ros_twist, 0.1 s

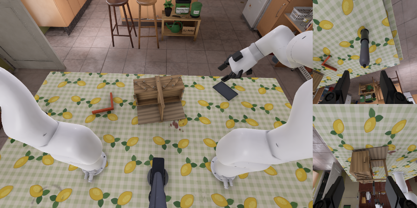R 480 -326 254, 0 57 -82, -100 -1 0, 75. L 290 743 299, 28 -15 -95, 47 88 0, 56. Camera -89 3 796, 55 2 -83, 4 -100 0

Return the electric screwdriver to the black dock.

finished: true
